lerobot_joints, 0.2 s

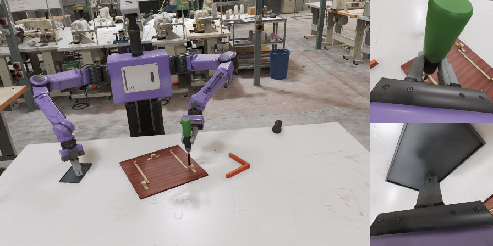R joints 105 67 54 99 -75 -56 20, 552 -350 779, 31 14 -94, -43 90 -1, 2. L joints 104 53 60 107 25 25 65, 638 143 903, 76 -43 -49, -50 -87 -1, 31. Torso joints 670. Base. Camera 1825 -63 1562, -89 15 -43, 20 98 -7
{"right_j1.pos": 104.6, "right_j2.pos": 67.5, "right_j3.pos": 54.2, "right_j4.pos": 98.7, "right_j5.pos": -74.6, "right_j6.pos": -55.7, "right_j7.pos": 19.9, "right_grip.pos": 2, "left_j1.pos": 104.4, "left_j2.pos": 52.8, "left_j3.pos": 59.5, "left_j4.pos": 107.2, "left_j5.pos": 24.6, "left_j6.pos": 25.0, "left_j7.pos": 64.9, "left_grip.pos": 33, "t1.pos": 670.1, "forward.pos": 0.0, "left.pos": 0.0, "turn_left.pos": 0.0}

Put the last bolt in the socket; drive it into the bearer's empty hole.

{"right_j1.pos": 105.0, "right_j2.pos": 67.7, "right_j3.pos": 54.2, "right_j4.pos": 98.9, "right_j5.pos": -74.4, "right_j6.pos": -56.3, "right_j7.pos": 20.0, "right_grip.pos": 0, "left_j1.pos": 103.7, "left_j2.pos": 52.6, "left_j3.pos": 59.6, "left_j4.pos": 106.7, "left_j5.pos": 24.3, "left_j6.pos": 24.6, "left_j7.pos": 65.1, "left_grip.pos": 0, "t1.pos": 669.8, "forward.pos": 0.0, "left.pos": 0.0, "turn_left.pos": 0.0}
